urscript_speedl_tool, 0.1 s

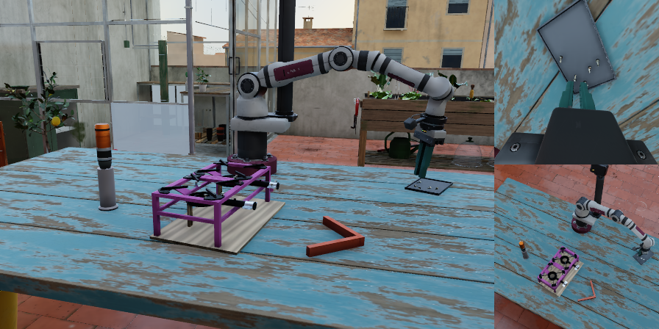R 510 313 1184, -7 99 13, 30 15 -94, 10. Camera 364, 0 24 97, 100 -1 0

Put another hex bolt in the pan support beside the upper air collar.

speedl(in_tool([0.010, 0.002, 0.005, 0.00, 0.00, 0.00]), a=5)
rq_move(223)
